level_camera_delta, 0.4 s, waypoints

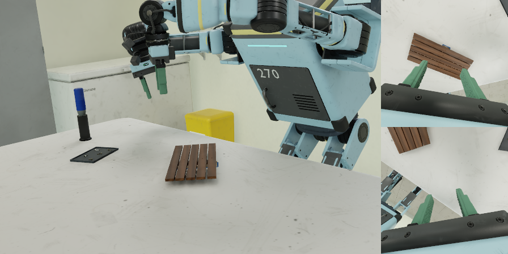R -140 270 1600, 23 97 -1, -97 23 6, 48. L -99 207 1309, 0 100 1, -15 -1 99, 70. Base. Camera 453, -2 24 97, 100 8 0

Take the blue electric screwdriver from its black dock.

R499500500500500500500 L500500500 B500467500
